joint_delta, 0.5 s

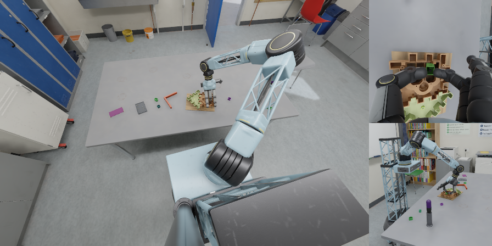R joints 51 65 53 100 -59 75 -134, 612 -209 51, -38 -11 -92, -89 32 33, 12, tips 0 -19 158, 30 95 177, 0 16 160, -30 105 172. Torso joints 505. Base. Camera 3 186 878, 47 -13 -88, -26 -96 0

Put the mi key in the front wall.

R510510511497500499499488t500503499i500500500m500495498r500502498 T499 B500500500
